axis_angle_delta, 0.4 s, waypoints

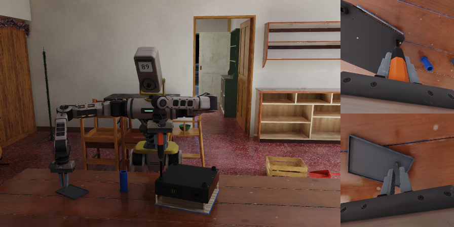R 417 -411 39, 0 0 -100, 10 -99 0, 12. L 494 103 279, 0 1 -100, 2 -100 -1, 27. Base. Camera 1741 262 702, -97 -9 -21, -9 100 -1

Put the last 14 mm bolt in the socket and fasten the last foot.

right position: 0.0 0.0 -0.8; rotation: -0.17 -0.22 -0.96 1.9
left position: -0.1 0.0 0.1; rotation: -0.59 -0.61 -0.53 0.5; gripper: 0.8
base: -0.1 0.0 0.0
